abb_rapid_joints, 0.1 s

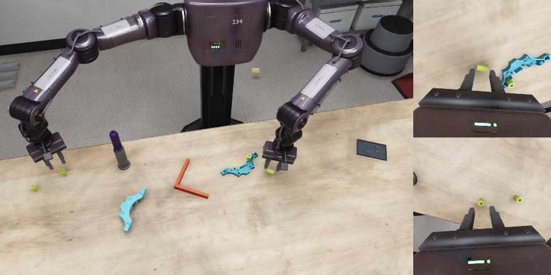R joints 93 69 -106 44 -82 10 35, 441 -654 85, 1 0 -100, 50 -87 0, 34. L joints 95 30 -113 87 -68 11 -50, 511 132 46, -6 -9 -99, -29 -95 10, 34. Torso joints 664. Base. Camera 1183 -183 1108, -62 6 -79, 10 99 0
T_ROB_R: MoveAbsJ [93.2,68.9,-105.7,43.6,-81.5,10.1,35.4], vmax, fine, tool0;
T_ROB_R: g_MoveTo 34.4;
T_ROB_L: MoveAbsJ [95.4,30.1,-112.5,86.7,-67.7,11.4,-50.3], vmax, fine, tool0;
T_ROB_L: g_MoveTo 34.1;
Set_torso [664.0];
Set_base [0.0,0.0,0.0];

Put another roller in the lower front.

T_ROB_R: MoveAbsJ [93.3,68.9,-105.7,43.6,-81.6,10.0,35.4], vmax, fine, tool0;
T_ROB_L: MoveAbsJ [92.2,32.9,-108.6,82.8,-68.2,17.0,-41.1], vmax, fine, tool0;
Set_base [-0.1,0.1,0.0];
